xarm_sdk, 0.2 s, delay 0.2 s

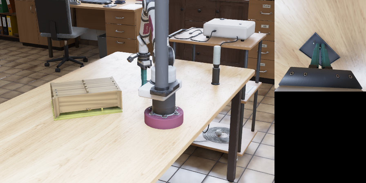R 277 -327 781, 0 0 -100, 81 -58 0, 6. Camera -715 1460 1517, 47 -81 -35, -87 -49 -2
arm.set_servo_cartesian([277.1, -326.7, 780.8, 179.9, -0.1, 54.4])
arm.set_gripper_position(65)

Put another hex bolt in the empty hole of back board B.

arm.set_servo_cartesian([304.3, -278.1, 821.8, 180.1, -7.4, 53.9])
arm.set_gripper_position(3)
